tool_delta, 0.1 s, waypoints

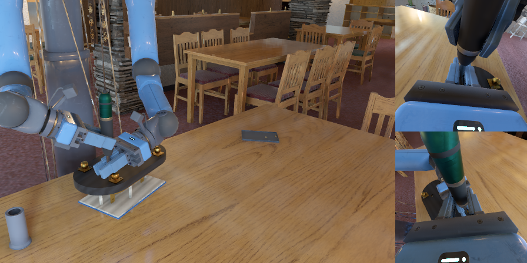R -207 358 793, 78 47 42, 46 2 -89, 30. L -222 434 780, -64 30 -71, -75 -2 66, 14. Base. Camera 573, 1 38 92, 100 -3 0

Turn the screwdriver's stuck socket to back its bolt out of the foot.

R502498502499498498470 L500500500502501499486 B500500500
